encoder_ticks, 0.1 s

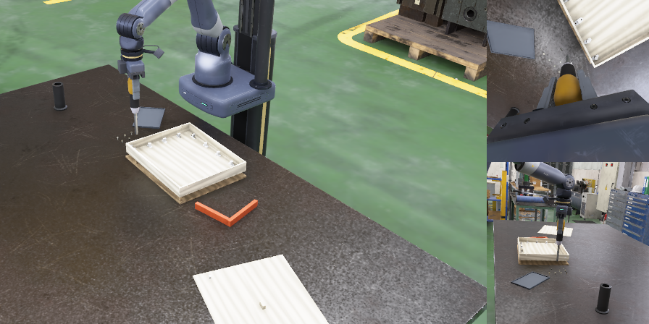R joints -18 35 70 0 75 -143, 536 160 196, -1 0 -100, 33 94 0, 36. Torso joints 430. Base. Camera 1514 1647 1062, -60 -59 -54, -73 68 5
1839,2451,2847,2052,2896,426,36,430,0,0,2048

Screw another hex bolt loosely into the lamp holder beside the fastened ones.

1851,2482,2814,2050,2891,432,0,430,0,0,2048
